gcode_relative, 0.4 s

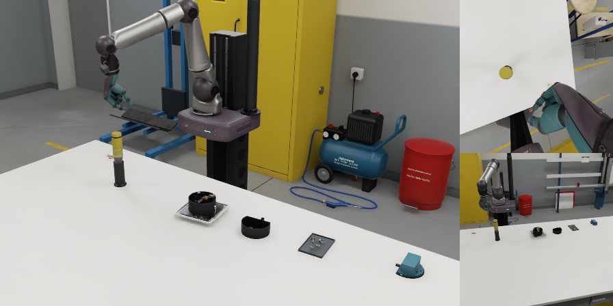R 436 -83 285, -52 44 -73, 39 -64 -66, 5, tips 15 33 125, 16 61 125, 6 44 74, -10 40 66, -21 39 59. Base. Camera 1722 1357 880, -74 -55 -38, -60 80 1

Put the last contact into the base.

G91 G1 X-7.1 Y-23.0 Z-4.0 A-3.6 B-0.7 C-16.2 S4.3
